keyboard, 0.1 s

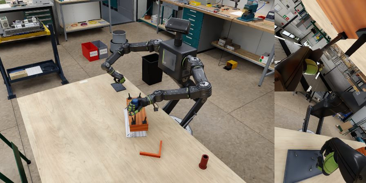R -139 1059 1680, 8 100 -1, 99 -8 -7, 1, tips 17 35 106, 18 60 108, 6 43 74, -10 41 66, -22 40 59. L -23 869 1027, -45 12 -89, 87 -16 -46, 0, tips 16 -43 124, 17 -53 123, 6 -42 79, -10 -38 76, -23 -36 73. Base. Camera 1103, 1 56 83, 100 -2 0

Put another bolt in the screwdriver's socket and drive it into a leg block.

R> x1
